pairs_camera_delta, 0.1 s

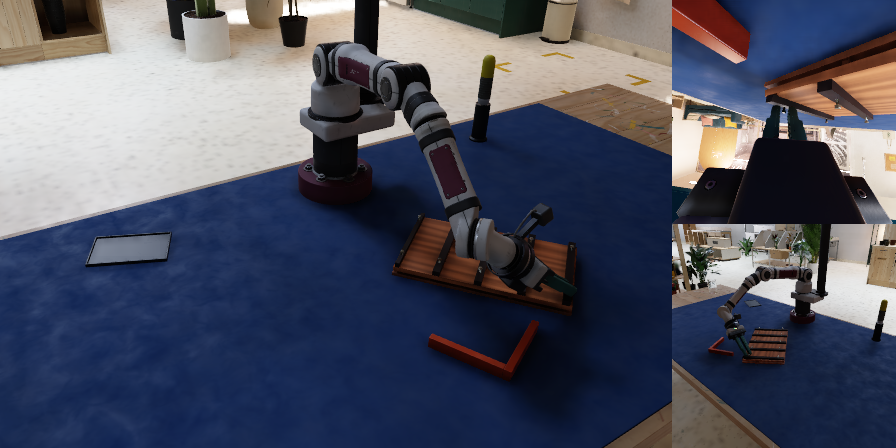R 384 104 994, 75 34 56, -36 -50 79, 10. Camera 653, 1 -85 -53

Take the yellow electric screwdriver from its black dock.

position x=+0 y=-5 z=-3
